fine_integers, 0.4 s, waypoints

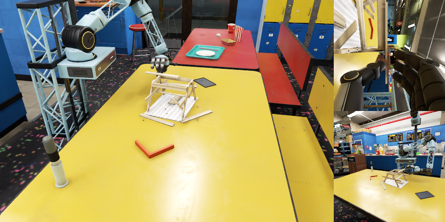R 459 153 171, -2 -100 3, -4 3 100, 18, tips 0 -22 176, 30 20 178, 0 20 178, -30 20 178. Base. Camera 729 -1325 729, -13 86 -49, 99 14 -1
45925,15251,17097,15362,-481,101,1820,0,-2193,17567,3034,1953,17799,0,1957,17799,-3034,1959,17788,0,0,0

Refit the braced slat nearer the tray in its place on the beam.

46024,17847,20353,15340,-487,91,1820,0,-2208,17610,3034,2018,17788,0,2000,17800,-3034,1948,17793,3,5,-2
